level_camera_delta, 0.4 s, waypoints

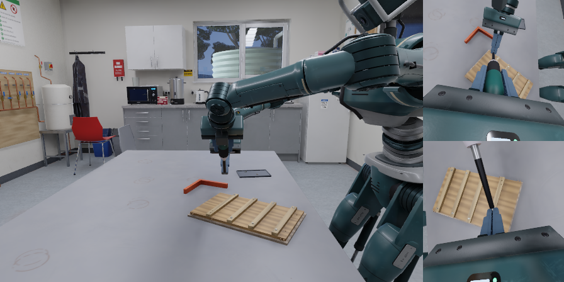R 44 282 917, -5 80 -60, -100 0 8, 1. L 33 172 793, 6 70 71, 100 -1 -8, 30. Base. Camera 404, 0 19 98, 100 1 0

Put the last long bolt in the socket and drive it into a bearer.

R500497498499500500499 L501499500500500500470 B500500500
